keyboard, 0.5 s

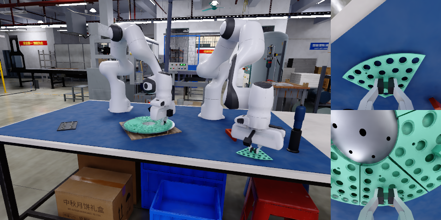R -6 336 1038, 0 100 0, 57 0 82, 7. L 384 360 743, 0 100 0, -73 0 69, 7. Camera 380, 0 24 97, 100 -1 0

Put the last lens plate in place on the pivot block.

R> z10 L> x7
